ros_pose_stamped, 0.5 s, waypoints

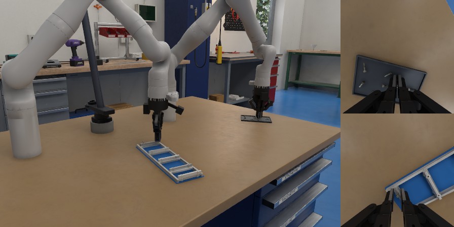R 307 68 48, -1 0 -100, 69 -72 -1, 14. L 358 702 28, 0 0 -100, 63 77 0, 2. Camera 1093 -584 408, -71 65 -26, 67 74 1
right_pose: {position: {x: 0.3069, y: 0.0676, z: 0.0481}, orientation: {x: -0.928, y: -0.372, z: 0.005, w: 0.004}}
right_gripper: {position: 0.0141}
left_pose: {position: {x: 0.3580, y: 0.7018, z: 0.0283}, orientation: {x: -0.337, y: -0.941, z: 0.000, w: 0.000}}
left_gripper: {position: 0.0019}

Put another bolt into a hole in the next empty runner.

right_pose: {position: {x: 0.3099, y: 0.0678, z: 0.0654}, orientation: {x: -0.917, y: -0.399, z: 0.003, w: 0.010}}
left_pose: {position: {x: 0.3622, y: 0.6855, z: 0.0523}, orientation: {x: -0.338, y: -0.941, z: 0.000, w: 0.000}}
left_gripper: {position: 0.0000}
